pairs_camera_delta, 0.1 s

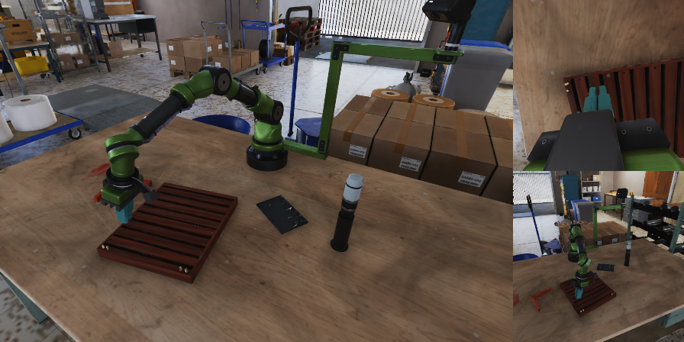R -350 119 735, -26 77 59, 28 -53 80, 6. Camera 586, 1 -84 -54

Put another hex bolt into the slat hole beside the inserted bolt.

position x=-14 y=+5 z=+1 rotation rx=+0.3 ry=-0.3 rz=+2.1 grip=-6
